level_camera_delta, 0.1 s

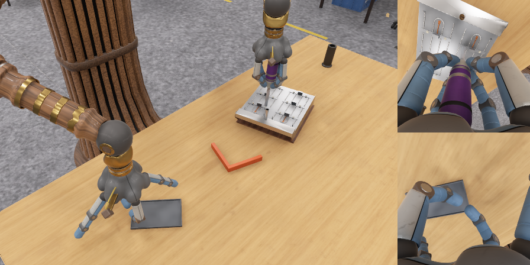R -190 813 560, -1 100 0, -58 0 82, 13, tips 0 -16 163, 146 0 158, 0 16 163, -146 0 157. L 252 691 1025, 5 100 0, -82 4 -57, 18, tips 0 19 177, 23 0 177, 1 -18 177, -16 0 177. Base. Camera 1630, 0 68 74, 100 0 0

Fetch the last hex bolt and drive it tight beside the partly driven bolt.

R500500500500500500501t500500500i499500500m500500500r499500499 L501500500500500500485t503485491i463500474m508524483r510499494 B500500500
